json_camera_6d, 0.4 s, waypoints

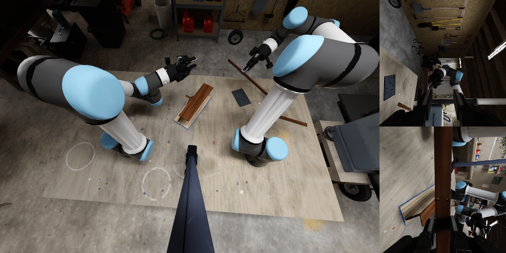R 327 -336 744, -71 68 17, -24 0 -97, 23. L 13 -321 645, 85 -49 20, 0 -38 -93, 36. Camera 839, 0 -37 -93
{"right": {"position": [0.327, -0.336, 0.744], "rotation": [0.664, 0.730, -0.163, -0.238, 0.001, -0.971], "gripper": 0.023}, "left": {"position": [0.013, -0.321, 0.645], "rotation": [-0.527, -0.788, 0.318, 0.003, -0.376, -0.927], "gripper": 0.036}}

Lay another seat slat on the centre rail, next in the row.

{"right": {"position": [0.203, -0.355, 0.689], "rotation": [0.525, 0.797, -0.301, -0.022, -0.341, -0.940], "gripper": 0.014}, "left": {"position": [0.060, -0.339, 0.674], "rotation": [-0.518, -0.794, 0.319, -0.003, -0.371, -0.929], "gripper": 0.036}}
